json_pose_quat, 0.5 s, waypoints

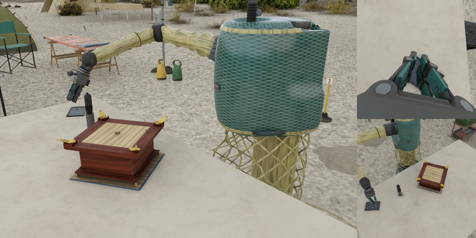R 843 -499 102, 50 8 -86, 15 -99 0, 12. Base. Camera 788 1321 661, -27 -89 -37, -96 30 -1
{"arm": {"position": [0.843, -0.499, 0.102], "rotation": [0.022, -0.962, -0.074, -0.261], "gripper": 0.012}, "base": [0.000, 0.000, 0.000]}

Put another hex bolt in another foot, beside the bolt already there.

{"arm": {"position": [0.854, -0.550, 0.051], "rotation": [0.014, -0.952, -0.039, -0.305]}}
